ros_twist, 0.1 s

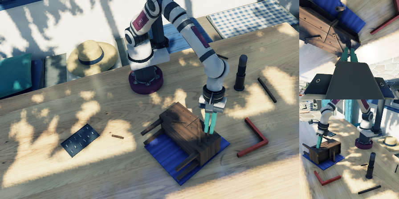R 464 140 148, 20 -16 -97, 61 79 0, 7. Camera 971 -83 947, -67 5 -74, 24 96 -14

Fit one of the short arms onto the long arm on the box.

twist: {linear: {x: 0.025, y: -0.040, z: -0.002}, angular: {x: 0.00, y: -0.03, z: 1.11}}
gripper: {position: 0.000}
